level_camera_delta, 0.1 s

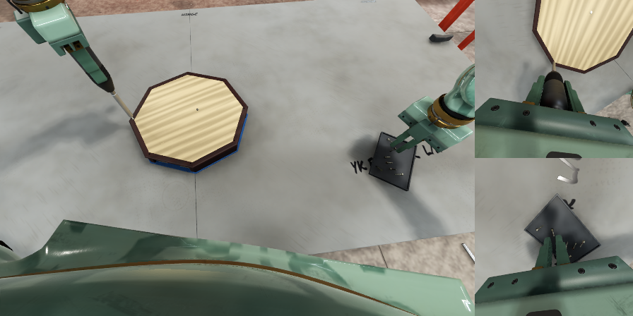R 420 449 249, 0 100 0, 49 0 -87, 9. L -287 283 333, 0 100 0, 55 0 -84, 36. Base. Camera 487, 0 90 43, 100 0 0

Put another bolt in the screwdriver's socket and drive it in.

R500508500500500500501 L500500501500500500478 B500500500
